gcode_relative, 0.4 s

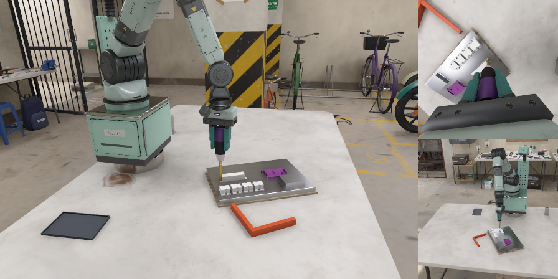R 357 -110 912, -1 -1 -100, -100 9 1, 33. Camera 550 -932 1271, -25 89 -37, 97 26 -2

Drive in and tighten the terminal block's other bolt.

G91 G1 X0.2 Y0.1 Z-2.6 A0.0 B0.0 C0.0 S0.7
